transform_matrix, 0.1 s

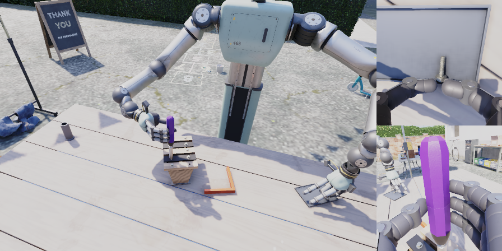R 608 -206 261, 34 94 0, 94 -34 1, 22, tips 0 -21 145, 23 18 146, 0 18 146, -23 18 146. L 496 462 22, 4 -7 -100, -49 87 -8, 4, tips 0 12 129, 23 -102 130, 0 -10 130, -23 -102 130. Base. Camera 1213 66 807, -75 -24 -61, -33 94 3
right matrix: -0.012 0.940 0.340 0.608 0.001 -0.340 0.940 -0.206 1.000 0.011 0.003 0.261; gripper: 0.022; thumb: 0.000 -0.021 0.145; index: 0.023 0.018 0.146; middle: 0.000 0.018 0.146; ring: -0.023 0.018 0.146
left matrix: -0.873 -0.486 0.039 0.496 -0.488 0.870 -0.075 0.462 0.002 -0.084 -0.996 0.022; gripper: 0.004; thumb: 0.000 0.012 0.129; index: 0.023 -0.102 0.130; middle: 0.000 -0.010 0.130; ring: -0.023 -0.102 0.130
base: 0.000 0.000 0.000

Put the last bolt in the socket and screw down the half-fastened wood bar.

right matrix: -0.003 0.940 0.340 0.607 0.009 -0.340 0.940 -0.206 1.000 0.006 -0.008 0.258; gripper: 0.007; thumb: 0.000 0.009 0.130; index: 0.023 0.000 0.138; middle: 0.000 0.000 0.140; ring: -0.023 -0.001 0.138
left matrix: -0.877 -0.478 0.046 0.492 -0.480 0.874 -0.072 0.459 -0.005 -0.085 -0.996 0.021; gripper: 0.005; index: 0.023 -0.103 0.129; middle: 0.000 -0.010 0.131; ring: -0.023 -0.102 0.129
